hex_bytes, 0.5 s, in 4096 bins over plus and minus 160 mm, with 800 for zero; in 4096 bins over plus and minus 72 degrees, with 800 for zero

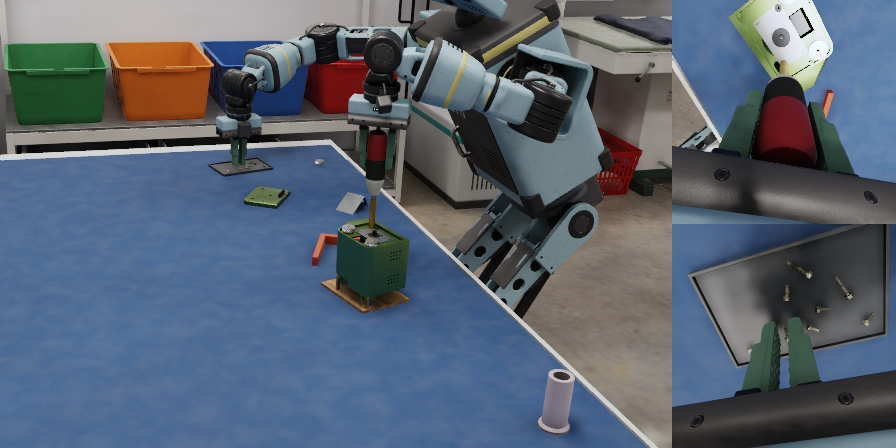R -221 780 2370, 0 100 1, 87 0 50, 9. L 103 541 1679, 0 100 0, -98 0 21, 37. Base. Camera 807, 2 37 93, 100 -5 0

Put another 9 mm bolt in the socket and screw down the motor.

7FE806828800800800E9E800800800800800800FFF800800800
